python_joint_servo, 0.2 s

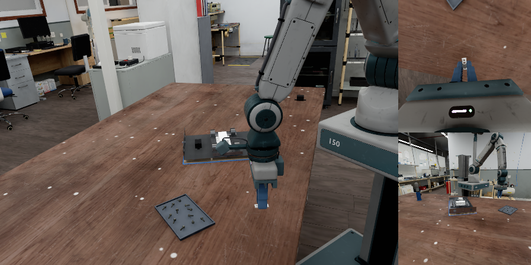R joints -8 38 -17 125 29 21 1, 460 -44 54, 0 0 -100, -56 -83 0, 10. Torso joints 524. Base. Camera 864 394 497, -45 -80 -40, -85 52 -7
arm.servo_j([-0.141, 0.658, -0.291, 2.184, 0.509, 0.367, 0.025])
arm.gripper.move(0.010)
torso.move(0.524)
base.move(0.000, 0.000, 0.000)

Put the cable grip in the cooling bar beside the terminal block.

arm.servo_j([-0.166, 0.547, -0.367, 2.224, 0.444, 0.445, 0.040])
arm.gripper.move(0.008)
base.move(0.000, 0.000, -0.001)
